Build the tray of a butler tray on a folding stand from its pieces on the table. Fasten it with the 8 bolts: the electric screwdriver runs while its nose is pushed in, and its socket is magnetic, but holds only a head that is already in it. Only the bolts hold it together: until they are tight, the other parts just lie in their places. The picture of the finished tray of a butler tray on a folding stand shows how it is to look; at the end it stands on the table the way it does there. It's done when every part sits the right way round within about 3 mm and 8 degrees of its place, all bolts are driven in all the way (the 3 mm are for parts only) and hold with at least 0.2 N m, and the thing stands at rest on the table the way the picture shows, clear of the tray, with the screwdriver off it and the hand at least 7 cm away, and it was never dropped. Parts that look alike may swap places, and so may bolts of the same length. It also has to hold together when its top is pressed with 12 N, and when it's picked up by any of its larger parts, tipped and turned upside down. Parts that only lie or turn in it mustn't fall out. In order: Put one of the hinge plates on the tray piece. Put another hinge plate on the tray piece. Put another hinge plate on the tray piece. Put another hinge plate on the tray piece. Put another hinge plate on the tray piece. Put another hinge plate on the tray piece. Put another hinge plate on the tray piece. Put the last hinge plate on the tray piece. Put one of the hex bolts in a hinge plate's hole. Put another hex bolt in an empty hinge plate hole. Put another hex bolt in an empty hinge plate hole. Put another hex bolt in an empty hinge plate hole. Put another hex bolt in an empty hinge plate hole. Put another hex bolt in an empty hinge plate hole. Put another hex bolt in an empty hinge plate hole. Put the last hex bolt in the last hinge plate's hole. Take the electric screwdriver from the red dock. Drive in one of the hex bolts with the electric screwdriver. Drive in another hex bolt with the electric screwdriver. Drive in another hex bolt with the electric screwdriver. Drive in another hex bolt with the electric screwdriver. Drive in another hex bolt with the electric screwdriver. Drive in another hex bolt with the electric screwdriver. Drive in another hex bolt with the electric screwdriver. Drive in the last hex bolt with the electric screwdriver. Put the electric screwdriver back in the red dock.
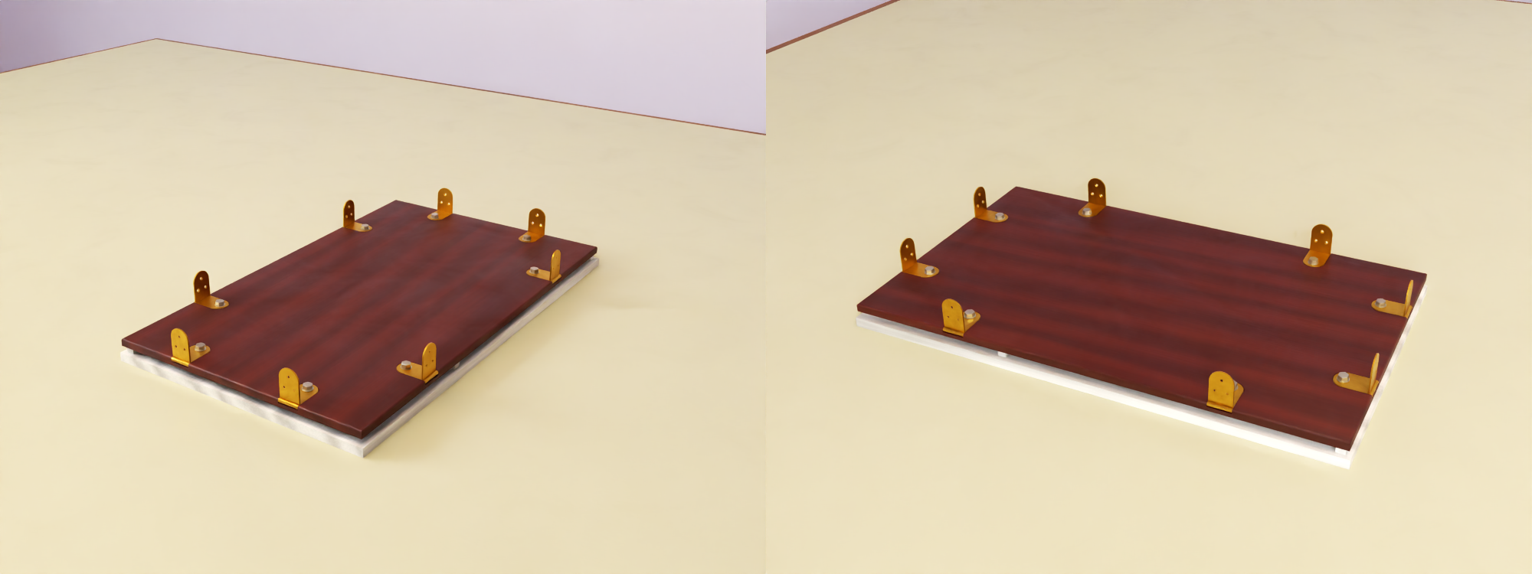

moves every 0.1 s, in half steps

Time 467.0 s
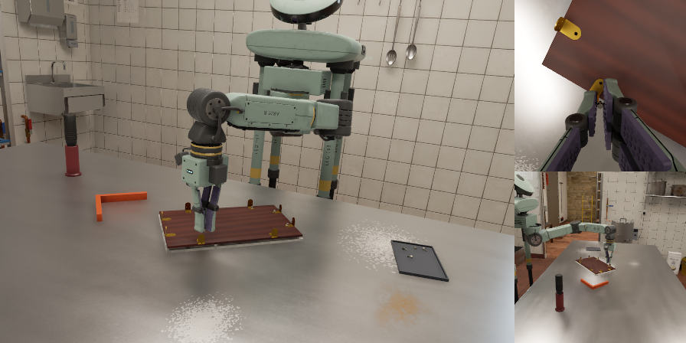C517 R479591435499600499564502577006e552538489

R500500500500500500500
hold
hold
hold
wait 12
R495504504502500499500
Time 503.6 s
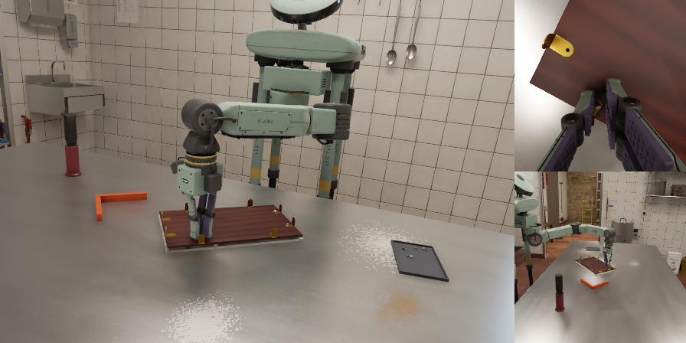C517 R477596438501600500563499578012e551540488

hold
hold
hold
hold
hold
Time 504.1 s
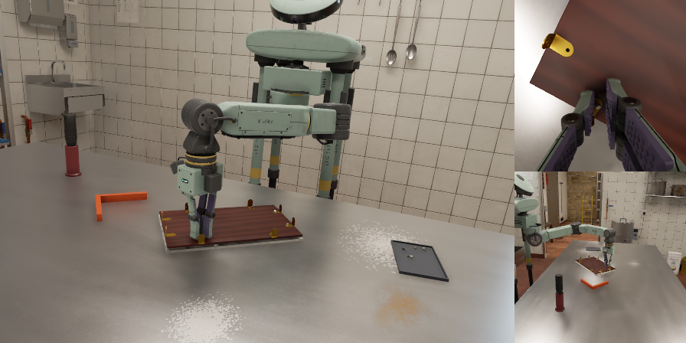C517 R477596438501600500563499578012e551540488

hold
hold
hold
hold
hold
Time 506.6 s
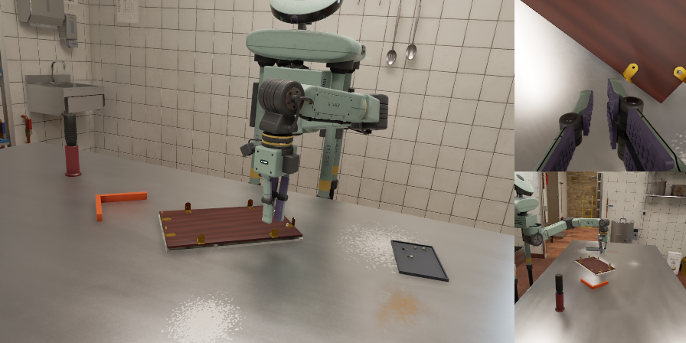C517 R518583437500600499558500582016e578534500

R604502497502496499496
R605502499502494499500
R603500500500494500500
R603500500500496500500
R602500503500496500500
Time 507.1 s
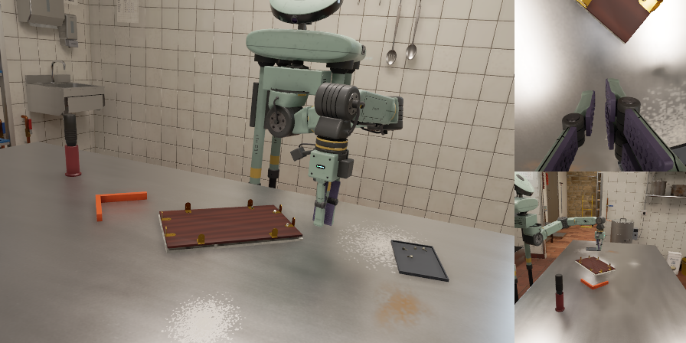C517 R545584437500600500554500584011e593535511

R606500503500494500500
R606500503500494500500
R604502502
R603502500501496497500
R600504499499494498500
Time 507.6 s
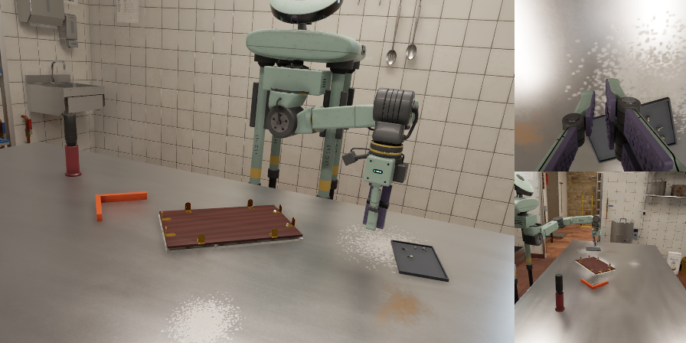C517 R573584437500600500550500586011e602536521

R594512500500494500500
R590522499
R576532499500496500500
R563536498
R548536498499498498500
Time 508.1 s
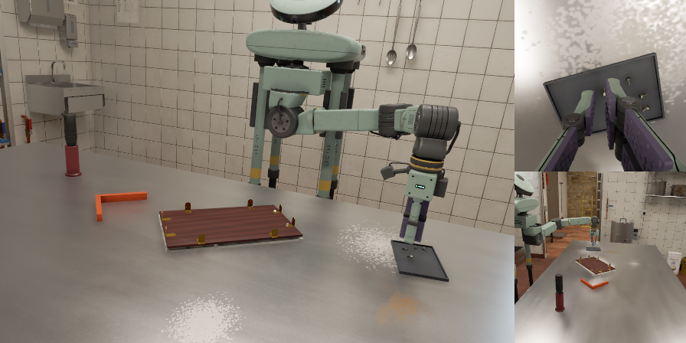C517 R593591437499600500547500588011e606540526

R530528500499498498500
R515514500
hold
hold
hold
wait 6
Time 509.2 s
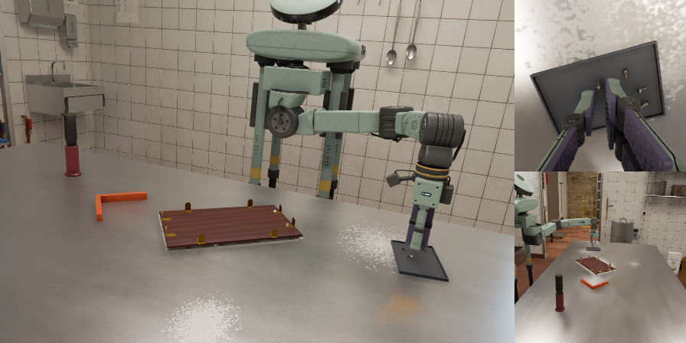C517 R596594437500600500547500588011e607542527

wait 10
R498506501500500500504
R491518504500498500500
R489526505
R488526503500498500497
R494520501
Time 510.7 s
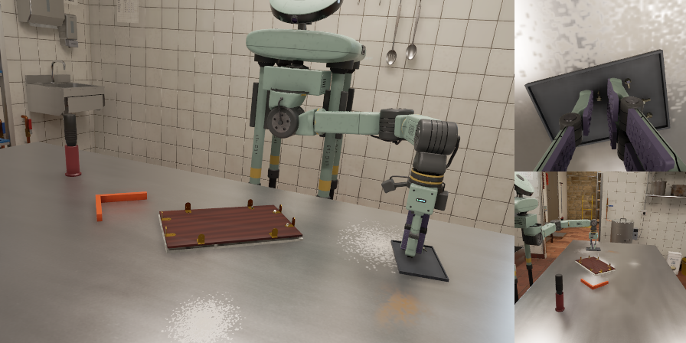C517 R594598438500600500545500589015e608544527

R498514501
R501510502
hold
hold
R500502500501500502494
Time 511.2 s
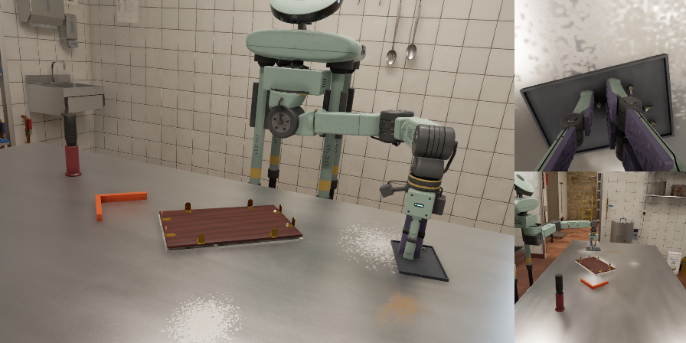C517 R594600438500600499545500589012e608545527

R500502500500500500494
R500500500500500500493
hold
hold
hold
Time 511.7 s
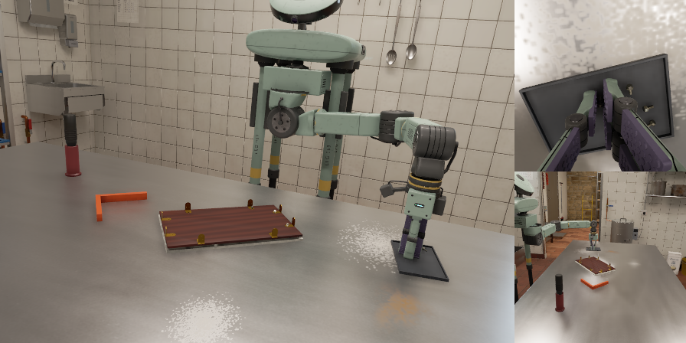C517 R594600438500600500545500589006e608545527

hold
hold
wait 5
R499490498
R497472497
R484456498500494500500
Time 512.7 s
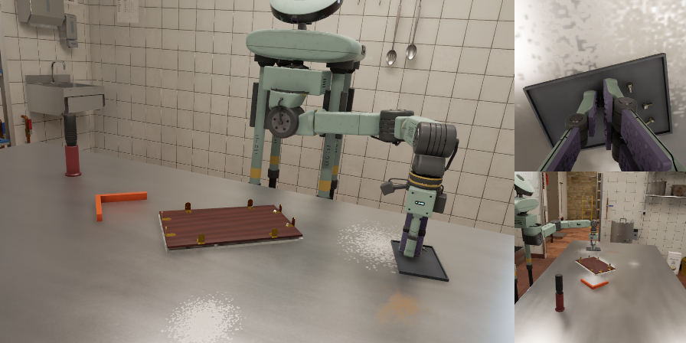C517 R594598438500600500545500589006e608544527

R466448502500484500500
R445454509502474499500
R427462517502468499500
R410472520500462500500
R407482517500462500500
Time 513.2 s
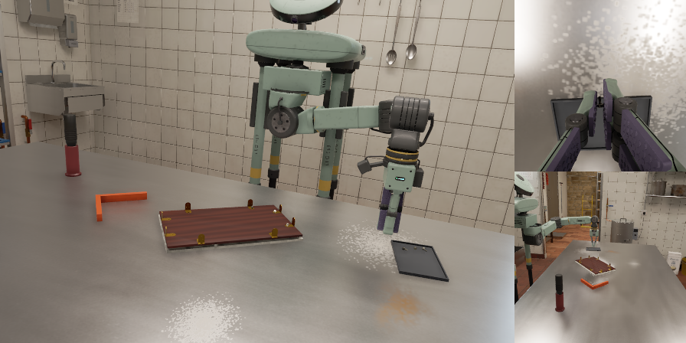C517 R578587441501600500522500597006e606537526

R402490515501462502500
R398496513501462502500
R395500514501460502500
R399502514501462502500
R401502518501462502500
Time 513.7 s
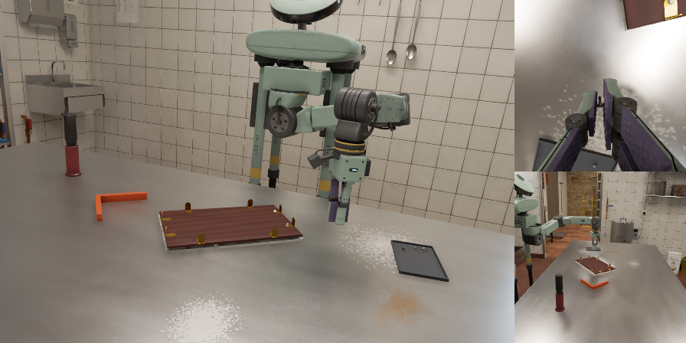C517 R551585445500600500487500599006e600533520

R397502520500462500500
R394502519498462501500
R399500514500462500500
R400498512501460502500
R398496513501460502500
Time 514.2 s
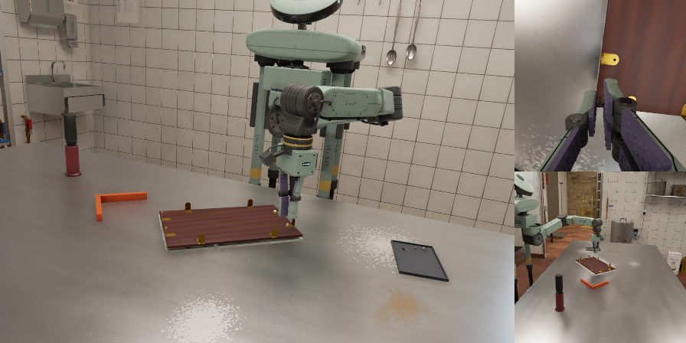C517 R524586449500600500453500589006e590529511

R399496514499460503500
R402498515498462501500
R400502516500462500500
R403506517500462500500
R403502519500462500500e440508463
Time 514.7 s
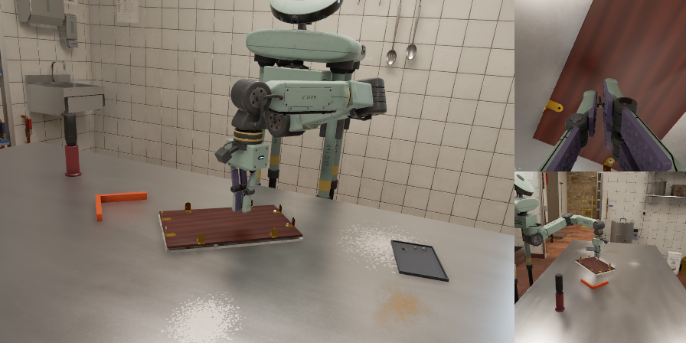C517 R497586453500600500425500567006e574524501

R404500521499462503500
R404500521501462502500
R402502520500460500500
R398504517500460500500
R393502515498462501500
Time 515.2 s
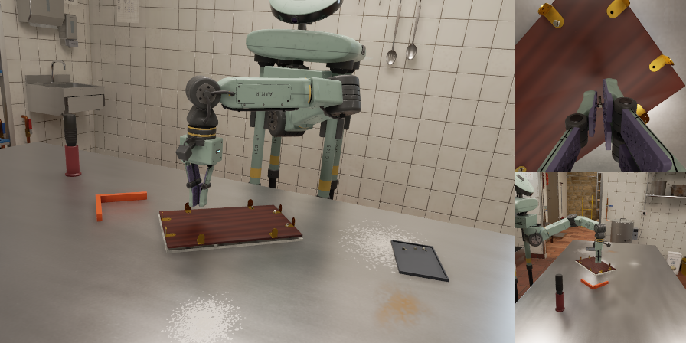C517 R471586458500600501407500536006e554524493

R394498512498462501500
R394496512498462501500
R396498513498462501500
R398500517498462501500
R399502519499462503500
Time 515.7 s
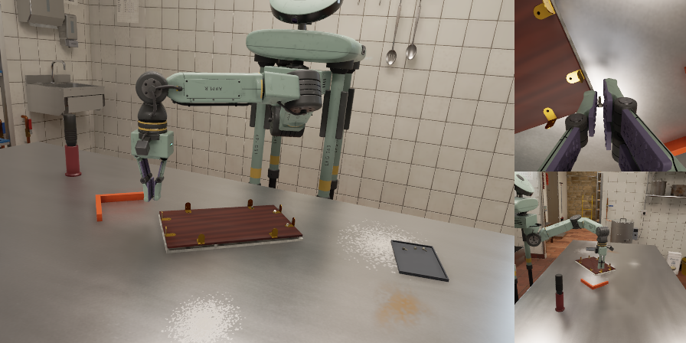C517 R443586462501600500400501502006e529523490

R403502517499462503500
R406504516500462500500
R414510512500466500500
R420516512498470501500
R432522509498472501500
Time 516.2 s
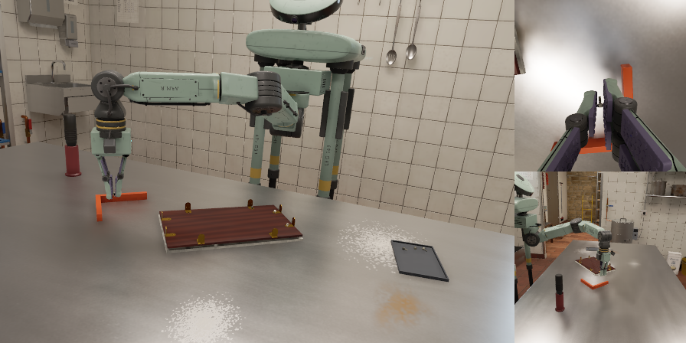C517 R419588466501600501405501470006e505526493

R442524508498476501500
R457524506498480501500
R472516506499488503500
R488508503
hold
